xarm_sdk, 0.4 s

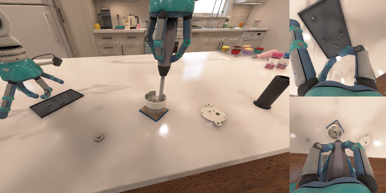R 423 -78 185, 2 0 -100, -57 -82 -1, 25, tips 0 -18 122, 20 0 122, 0 20 122, -18 0 122. L 478 317 44, -1 0 -100, -21 -98 0, 14, tips 0 13 111, 96 0 109, 0 -14 111, -96 0 108. Base. Head -5 35. Camera 164 -7 251, 82 -7 -57, -8 -100 0
right.set_servo_cartesian([422.6, -78.3, 185.4, -179.2, -0.8, -35.0])
right.set_gripper_position(165)
right.move_thumb(0.0, -18.3, 122.5)
right.move_index(20.0, 0.0, 122.5)
right.move_middle(0.0, 19.6, 122.3)
right.move_ring(-18.0, 0.0, 121.9)
left.set_servo_cartesian([477.7, 316.6, 44.4, -179.8, 0.6, -12.2])
left.set_gripper_position(92)
left.move_thumb(0.0, 13.2, 111.4)
left.move_index(96.0, 0.0, 108.6)
left.move_middle(0.0, -13.8, 111.4)
left.move_ring(-96.4, 0.0, 108.4)
base.move(0.0, 0.0, 0.0)
head.move(-4.9, 35.1)

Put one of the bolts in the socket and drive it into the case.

right.set_servo_cartesian([422.3, -79.2, 182.7, -179.3, -0.8, -34.9])
right.set_gripper_position(66)
right.move_thumb(0.0, 12.6, 99.5)
right.move_index(-22.1, 0.5, 86.1)
right.move_middle(0.0, -21.4, 87.4)
right.move_ring(21.9, 0.0, 87.0)
left.set_servo_cartesian([478.9, 316.2, 46.2, -179.9, 0.6, -12.2])
left.set_gripper_position(93)
left.move_thumb(0.0, 13.3, 111.5)
left.move_index(96.3, 0.0, 108.3)
left.move_middle(0.0, -13.3, 111.4)
left.move_ring(-96.5, 0.0, 108.6)
head.move(-4.7, 35.0)
